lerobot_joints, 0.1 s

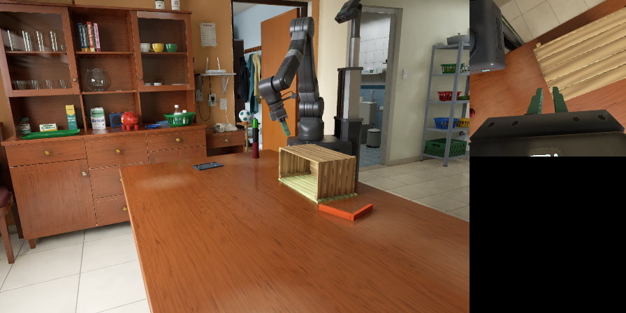R joints -56 33 91 17 72 -128, 280 328 983, -38 -6 -92, 5 100 -8, 20. Torso joints 483. Base. Camera 626 1699 1210, -7 -97 -23, -100 8 -3
{"j1.pos": -55.8, "j2.pos": 33.5, "j3.pos": 90.9, "j4.pos": 17.4, "j5.pos": 72.4, "j6.pos": -128.4, "grip.pos": 18, "t1.pos": 483.5, "forward.pos": 0.0, "left.pos": 0.0, "turn_left.pos": 0.0}

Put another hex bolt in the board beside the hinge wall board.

{"j1.pos": -51.2, "j2.pos": 36.4, "j3.pos": 86.3, "j4.pos": 19.0, "j5.pos": 75.3, "j6.pos": -115.9, "grip.pos": 18, "t1.pos": 483.5, "forward.pos": -0.1, "left.pos": 0.1, "turn_left.pos": 0.0}
